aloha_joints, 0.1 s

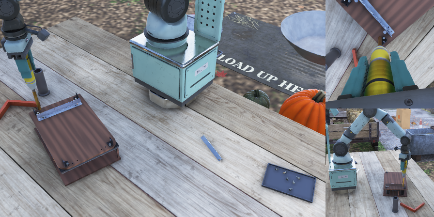R joints 14 33 -11 100 8 48 17, 453 -215 252, -1 1 -100, 73 68 0, 36. Camera 835 708 871, -56 -51 -66, -67 75 -1
[0.245, 0.575, -0.198, 1.753, 0.148, 0.834, 0.304, 0.38]

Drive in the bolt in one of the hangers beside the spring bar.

[0.245, 0.575, -0.197, 1.755, 0.148, 0.832, 0.305, 0.00]
